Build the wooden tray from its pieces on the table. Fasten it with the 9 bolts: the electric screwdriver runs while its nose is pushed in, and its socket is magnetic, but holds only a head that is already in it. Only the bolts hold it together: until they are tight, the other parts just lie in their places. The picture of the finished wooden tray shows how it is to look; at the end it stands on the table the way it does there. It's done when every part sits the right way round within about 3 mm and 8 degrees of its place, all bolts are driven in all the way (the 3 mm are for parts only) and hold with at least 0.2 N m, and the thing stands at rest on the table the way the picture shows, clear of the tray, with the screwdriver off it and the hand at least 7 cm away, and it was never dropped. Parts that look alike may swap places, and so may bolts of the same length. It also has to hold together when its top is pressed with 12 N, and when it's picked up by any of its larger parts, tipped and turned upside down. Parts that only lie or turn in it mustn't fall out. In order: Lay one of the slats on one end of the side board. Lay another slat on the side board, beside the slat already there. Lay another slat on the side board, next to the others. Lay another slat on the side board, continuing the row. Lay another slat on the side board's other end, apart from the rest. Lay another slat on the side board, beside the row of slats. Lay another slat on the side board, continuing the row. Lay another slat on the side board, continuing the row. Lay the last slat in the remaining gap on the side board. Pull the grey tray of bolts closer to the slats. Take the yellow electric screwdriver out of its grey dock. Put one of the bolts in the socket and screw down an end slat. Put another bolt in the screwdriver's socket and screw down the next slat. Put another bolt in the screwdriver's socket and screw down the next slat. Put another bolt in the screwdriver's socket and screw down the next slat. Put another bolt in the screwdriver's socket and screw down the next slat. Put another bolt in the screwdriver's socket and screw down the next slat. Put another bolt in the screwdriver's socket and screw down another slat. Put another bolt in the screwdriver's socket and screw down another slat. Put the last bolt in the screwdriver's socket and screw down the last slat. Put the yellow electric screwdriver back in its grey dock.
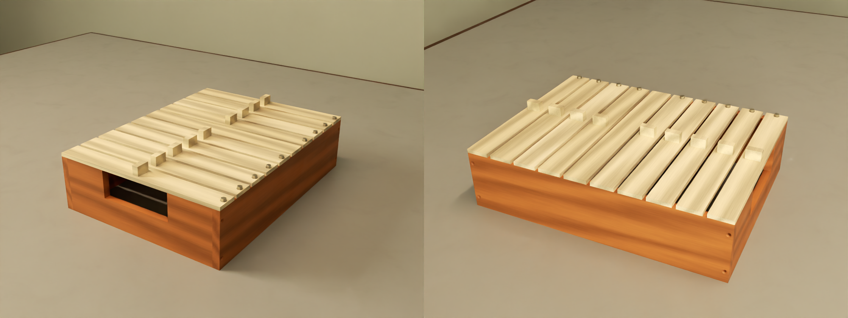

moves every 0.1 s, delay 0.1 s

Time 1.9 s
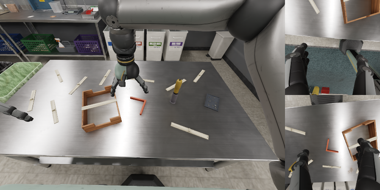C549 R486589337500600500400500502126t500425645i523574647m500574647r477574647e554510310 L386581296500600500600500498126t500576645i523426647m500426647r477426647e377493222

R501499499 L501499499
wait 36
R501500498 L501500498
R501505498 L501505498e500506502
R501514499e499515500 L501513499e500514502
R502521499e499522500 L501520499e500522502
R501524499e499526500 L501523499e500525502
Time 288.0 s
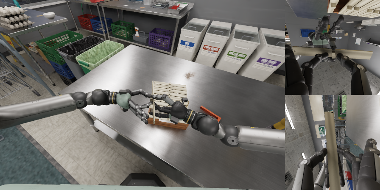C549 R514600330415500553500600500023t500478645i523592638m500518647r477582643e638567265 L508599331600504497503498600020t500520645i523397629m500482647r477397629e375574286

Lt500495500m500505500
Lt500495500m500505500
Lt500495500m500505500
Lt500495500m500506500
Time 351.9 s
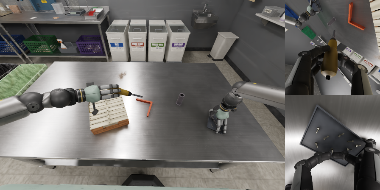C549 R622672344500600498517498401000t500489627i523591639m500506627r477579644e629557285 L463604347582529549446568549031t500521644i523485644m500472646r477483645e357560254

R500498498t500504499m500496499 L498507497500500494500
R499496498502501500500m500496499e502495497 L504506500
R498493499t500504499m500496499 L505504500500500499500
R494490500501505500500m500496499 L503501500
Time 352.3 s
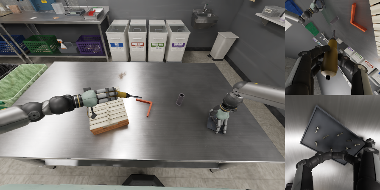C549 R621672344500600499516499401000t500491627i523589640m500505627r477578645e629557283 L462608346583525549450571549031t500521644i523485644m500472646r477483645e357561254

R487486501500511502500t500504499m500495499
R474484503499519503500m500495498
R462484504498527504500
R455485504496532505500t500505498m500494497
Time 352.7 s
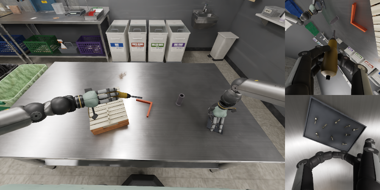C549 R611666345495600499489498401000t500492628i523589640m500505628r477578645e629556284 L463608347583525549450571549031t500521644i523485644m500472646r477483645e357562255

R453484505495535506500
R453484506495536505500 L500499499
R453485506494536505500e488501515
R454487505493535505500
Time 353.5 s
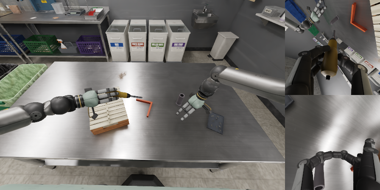C549 R570653350477597493411476461000t500492628i523589640m500505629r477578645e620558294 L463608347583525549450571549031t500521644i523485644m500472646r477483645e358562255

R453486506489533504500
R453486506488533503500e479504518
R453485506488533503500 Le500500503
R454484505487532503500e478499516
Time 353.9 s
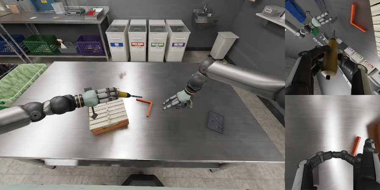C549 R549645353468594490406470512000t500492628i523589640m500505629r477578645e612559301 L463607346583525549450571549031t500521644i523485644m500472646r477483645e358560254

R455484505486532503500 Le501499502
R455486504485533502500e477502515
R454486505485533502500 Le500504501
R452484506484532502500e473500515
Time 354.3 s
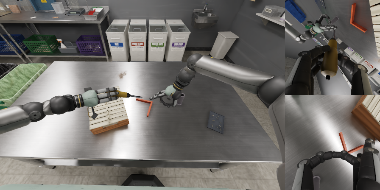C549 R529639356460591487424475561000t500492628i523589640m500505629r477578645e603559307 L463606346583525549450571549031t500521644i523485644m500472646r477483645e358560254

R451485506483532502500
R454486505483530502500e471504513 Lm500528490
R461487504485527501500
R471490502488520501500
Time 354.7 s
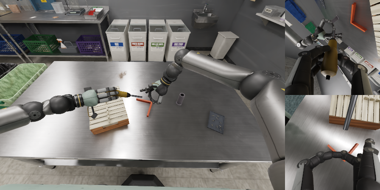C549 R509634359452586485459493591000t500492628i523589640m500505629r477578645e591561313 L463607346583525549450571549031t500521644i523485644m500472646r477483645e358560255

R483494501492513501500
R493496501496506501500 Lr500510496
R498497499499502501500
hold
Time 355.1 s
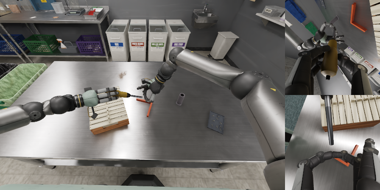C549 R504632359449585484471501596000t500492628i523589640m500505629r477578645e588562314 L463607346583525549450571549031t500521644i523485644m500472646r477483645e358560255

hold
hold
hold
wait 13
R505500499502497500500
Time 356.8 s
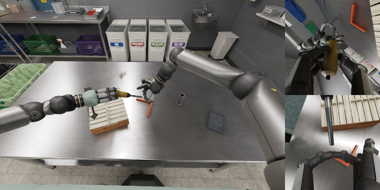C549 R504632359449585484471500596000t500492628i523589640m500505629r477578645e588562314 L463607346583525549450571549031t500521644i523485644m500472646r477483645e358560255

R511502498505493499500t500503499i500499500m500496499r500499501 Li500507498
R523504497509486499500t500504498m500494497r500499500
R535507495513479500500i500501499r500501500
R545509493516474499500t500502498i500503498m500496498r500507497 Li500507497m500528489
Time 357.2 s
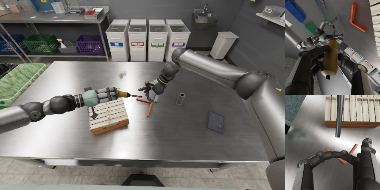C549 R513634358453587485452489587000t500492628i523584643m500505629r477577645e594560312 L463607346583525549450571549031t500521644i523485644m500472646r477483645e358560255

R549511491517470499500t500499500i500513491m500501500r500514492e526489488
R550511491517468498500t500496500i500518486m500505501r500519488 Le501501502
R550511492517467498500t500498500m500503501r500517489 Lr500509497
R549512492515467498500t500496500i500509492m500505501r500512492
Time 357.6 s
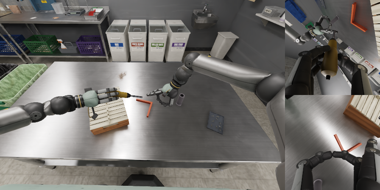C549 R534640355461591488419472551001t500490628i523597634m500509630r477596635e606557306 L463608346583525549450571549031t500521644i523485644m500472646r477483645e358561255

R549510493515467497500t500498501i500507494m500502501r500507494
R549511492514466497500t500496501i500507494m500504501r500503497e518488488
R548511492513465497500t500498500i500504496m500502500r500503498 Le500502502
R547511493512465497500t500497500m500502500r500503498
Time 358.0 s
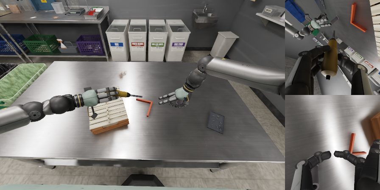C549 R555644352470595491405470498008t500487629i523603629m500512631r477600631e615551300 L463606346583525549450571549031t500521644i523485644m500472646r477483645e357560255

R547509494512466497500
R548510492511466496500m500501500
R549510492511465496500
R548511492509464496500
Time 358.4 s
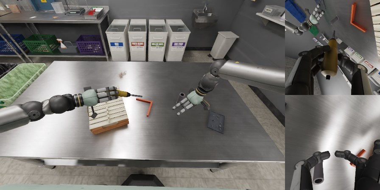C549 R576648350479598494418479447010t500485629i523602629m500513631r477601630e622548293 L463606346583525549450571549031t500521644i523485644m500472646r477483645e357560255

R549511492509463495500
R549511492508464495500e509493490
R549511492507465495500 Le501500502
R549512493506465494500
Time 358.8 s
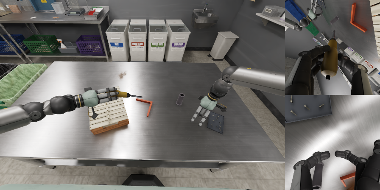C549 R597655347488599497456492410011t500485629i523602629m500513631r477601630e627548288 L463607347583525549450571549031t500521644i523485644m500472646r477483645e357560255

R549513492505464494500
R545511493504466494500e507504491
R538513493503471495500e507510491
R528514494502479496500 Li500507498e501500502
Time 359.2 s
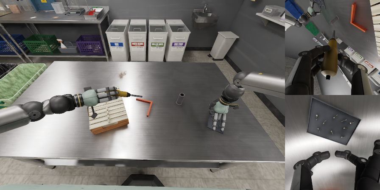C549 R617659344497600499504499400011t500485629i523602629m500513631r477601630e630547283 L463605347583525549450571549031t500521644i523485644m500472646r477483645e357560254

R517515496502487497500e500509500
R507514498501494499500 Le501497503
R503513497e498509503
R499505499
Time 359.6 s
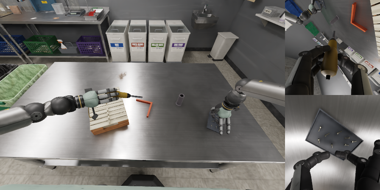C549 R621666344499600500516500401011t500485629i523603629m500513631r477601630e630552283 L463606347583525549449571549031t500521644i523485644m500472646r477483645e357560255

hold
hold
R500499499
hold
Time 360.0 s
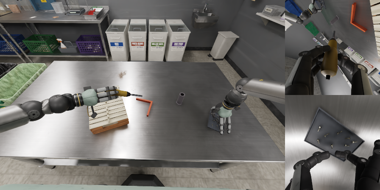C549 R621666344499600500516500401011t500485629i523603629m500513631r477601630e631551283 L463605347583525549450571549031t500521644i523485644m500472646r477483645e357560255

hold
hold
R500499499
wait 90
R500499499500499500500
R500502499
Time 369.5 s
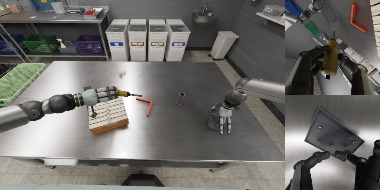C549 R621666344499600500516500401011t500485629i523603629m500513631r477601630e630551283 L463605347583525549450571549031t500521644i523485644m500472646r477483645e357560255

R500505500500498500500e498507502
R500510499500497499500 Le501501502
R499512498500496499500e497511503
R499510499501497500500
